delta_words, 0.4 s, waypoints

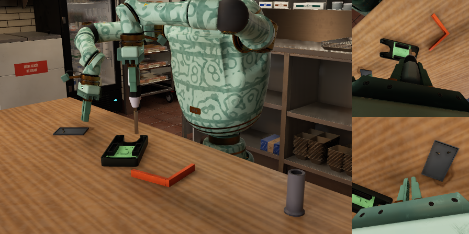R -331 430 1473, -17 97 -14, -48 4 88, 7. L -126 271 1251, 0 100 -1, -8 -1 -100, 33. Base. Camera 1266, -1 28 96, 100 2 0

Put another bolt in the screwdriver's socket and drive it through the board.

R left 24 down 1 away 14 tipaway 2 cw 29 tipright 8 open 2 L up 1 close 10 B500500500
